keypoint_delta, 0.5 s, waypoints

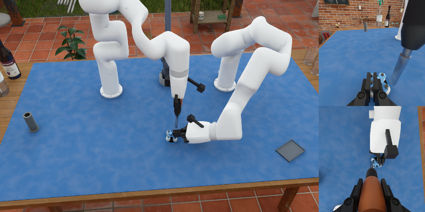R 82 814 845, 3 100 -2, -22 -1 -98, 38. L 88 981 797, -93 31 21, 22 0 98, 5. Camera 1045, 0 71 70, 100 0 0

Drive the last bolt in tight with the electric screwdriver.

R498504492497500491501500510 L493502506501500505499500496
